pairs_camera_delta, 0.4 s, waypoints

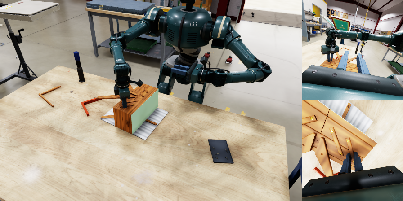R -139 22 1101, -1 79 61, 25 59 -76, 10. L 115 -154 1012, -91 -26 33, 42 -55 72, 26. Base. Camera 860, 1 -79 -61

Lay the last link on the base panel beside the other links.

R: position x=+0 y=+3 z=+1 rotation rx=+0.1 ry=+0.0 rz=-0.1 grip=-10 | L: position x=+0 y=+1 z=-1
